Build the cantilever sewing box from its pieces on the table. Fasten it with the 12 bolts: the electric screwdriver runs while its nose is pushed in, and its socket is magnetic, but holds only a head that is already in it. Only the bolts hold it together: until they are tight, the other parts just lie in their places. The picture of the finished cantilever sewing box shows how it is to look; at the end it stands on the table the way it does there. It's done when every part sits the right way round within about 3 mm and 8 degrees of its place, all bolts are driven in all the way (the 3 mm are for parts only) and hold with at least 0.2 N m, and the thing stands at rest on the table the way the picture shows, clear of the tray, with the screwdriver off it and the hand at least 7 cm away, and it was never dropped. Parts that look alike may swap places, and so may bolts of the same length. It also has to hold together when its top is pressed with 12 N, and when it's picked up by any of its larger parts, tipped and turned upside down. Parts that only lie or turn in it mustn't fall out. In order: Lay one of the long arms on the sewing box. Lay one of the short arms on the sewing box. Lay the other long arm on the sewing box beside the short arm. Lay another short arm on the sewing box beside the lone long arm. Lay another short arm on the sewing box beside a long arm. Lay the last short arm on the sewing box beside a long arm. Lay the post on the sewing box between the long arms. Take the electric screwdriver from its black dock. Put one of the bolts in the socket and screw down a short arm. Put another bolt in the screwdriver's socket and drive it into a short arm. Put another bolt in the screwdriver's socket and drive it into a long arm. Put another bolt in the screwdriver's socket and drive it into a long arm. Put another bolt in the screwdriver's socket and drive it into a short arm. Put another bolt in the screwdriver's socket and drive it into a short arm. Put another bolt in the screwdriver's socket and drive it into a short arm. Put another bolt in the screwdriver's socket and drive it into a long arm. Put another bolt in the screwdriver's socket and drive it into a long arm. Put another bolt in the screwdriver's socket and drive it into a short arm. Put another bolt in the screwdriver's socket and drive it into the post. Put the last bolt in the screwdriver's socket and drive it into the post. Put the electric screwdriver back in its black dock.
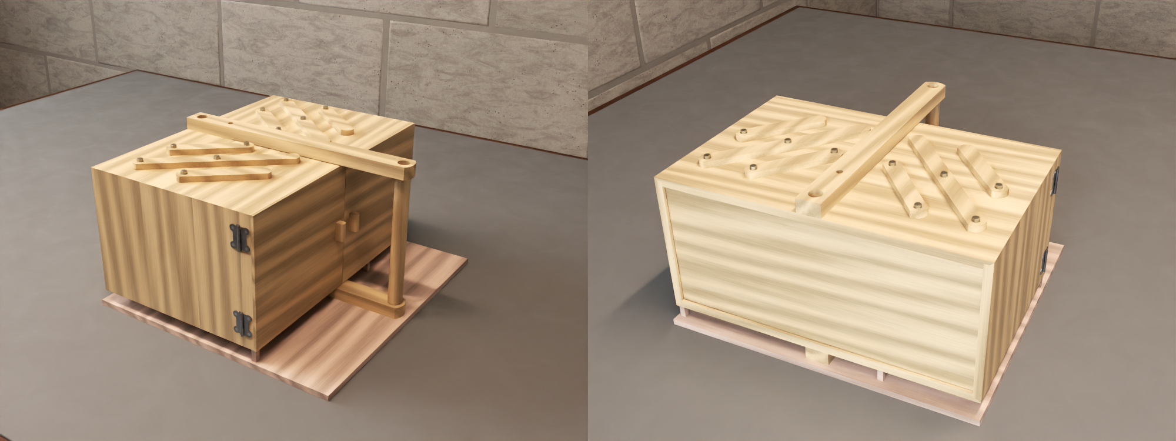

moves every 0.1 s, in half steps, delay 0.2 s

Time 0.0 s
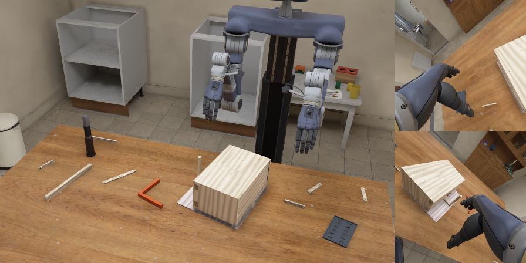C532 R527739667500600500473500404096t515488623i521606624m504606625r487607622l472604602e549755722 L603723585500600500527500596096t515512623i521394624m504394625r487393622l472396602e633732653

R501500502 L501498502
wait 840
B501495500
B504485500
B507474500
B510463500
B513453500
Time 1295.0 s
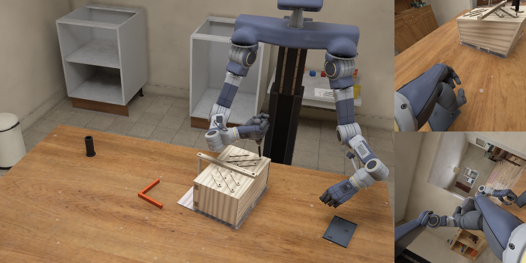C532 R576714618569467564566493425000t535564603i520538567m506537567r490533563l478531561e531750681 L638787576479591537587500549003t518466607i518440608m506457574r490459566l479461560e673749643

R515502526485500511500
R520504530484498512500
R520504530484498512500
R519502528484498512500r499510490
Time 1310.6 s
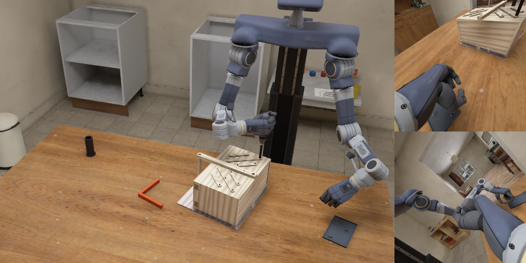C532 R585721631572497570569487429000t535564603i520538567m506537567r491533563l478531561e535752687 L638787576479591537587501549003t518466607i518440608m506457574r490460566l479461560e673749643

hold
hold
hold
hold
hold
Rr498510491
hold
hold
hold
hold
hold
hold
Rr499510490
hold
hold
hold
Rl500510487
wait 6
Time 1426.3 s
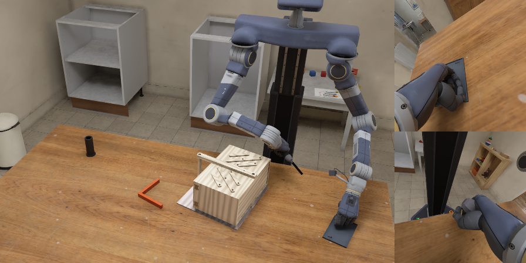C532 R595786654486596526581496559000t535564603i520538567m505537567r491533563l478531561e526744671 L649809565480598500533506594000t518461606i519448608m506457569r490460561l479460555e695745660

Lm500500497l500499498
Lm500499498r500499499
Lr500499499l500499499
Lm500499499r500499499
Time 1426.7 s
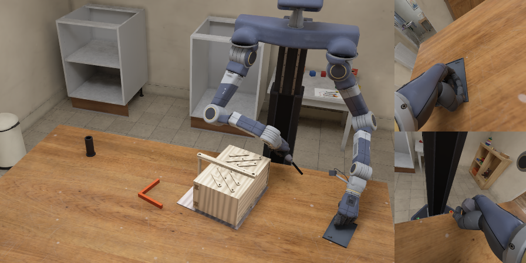C532 R595786654486596526581496559000t535564603i520539567m505537567r490533563l478531561e526744671 L649809565480598500533506594000t518461606i519448608m506456565r490459558l478459552e695745660

hold
hold
Rr499510490
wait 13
Rr499510490
L500498504
L500494504
L501488502500504500500
L502482499500512500500
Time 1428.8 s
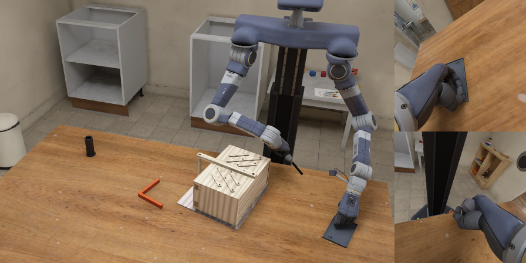C532 R595786654486596526581496559000t535564603i520538567m505537567r491533563l478531561e526744671 L649809565480598501533506594000t518461606i520448608m506455564r490458558l478459552e695745660

L506484494500524500500
L509492492500534500500
L511494491500540500500
L511496491500542500500
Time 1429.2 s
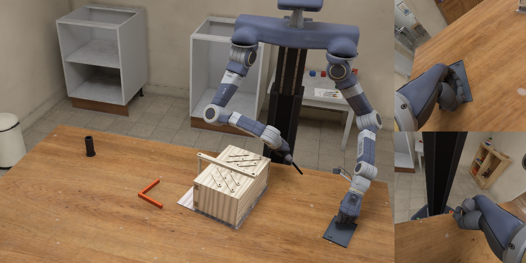C532 R595786654486596526581496559000t535564603i520538567m505537567r491533563l478531561e526744671 L650806564481598504549506587000t518461606i520448608m506455564r490458558l478459552e700740654

L508500493500536500500
L505504497500526500500
L503510501500514500500
L501512502e497496488
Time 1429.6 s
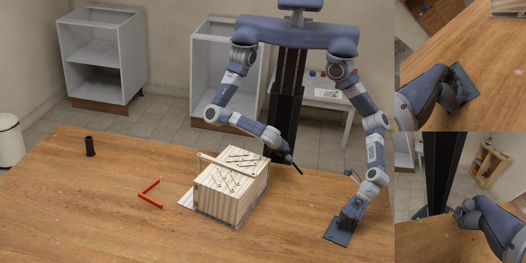C532 R595786654486596526581496559000t535564603i520538567m505537567r491533563l478531561e526744671 L652806562483598509569505573000t518461606i520448608m506455564r490458558l478459552e701737647

L499510503
L499506503
hold
Lt500498499i500502499
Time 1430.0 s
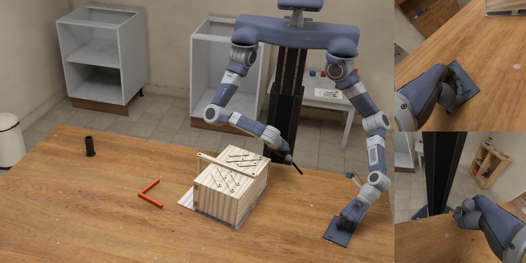C532 R595786654486596526581496559000t535564603i520538567m505537567r491533563l478531561e526744671 L653809562483598510571506570000t518461606i520448608m506455564r490458558l478459552e700736644

Lt500499500i500501500
Rl500508487 Lt500501500i500499500
Lt500503500i500497500
Lt500504500i500496500
Lt500505501i500496500
Lt500505501
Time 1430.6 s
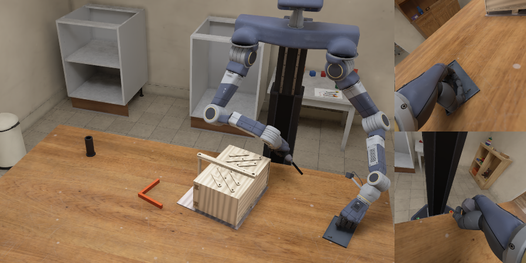C532 R595786654486596526581496559000t535564603i520538567m505537567r491533563l478531561e526744671 L653809562483598510571505570000t518462605i519447608m506455564r490458558l478459552e700736644

Lt500505501
Lt500505501
Lt500505502
L502498503t500505502
